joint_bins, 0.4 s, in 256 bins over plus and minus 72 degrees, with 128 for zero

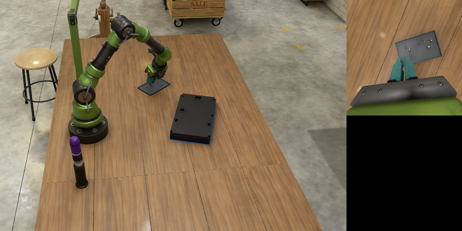R joints -8 30 24 109 7 54 58, 300 272 835, -24 39 -89, 85 53 0, 11. Camera 143 -1389 1902, 13 78 -61, 99 -14 3

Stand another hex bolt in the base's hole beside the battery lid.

124 137 128 125 129 121 128 29
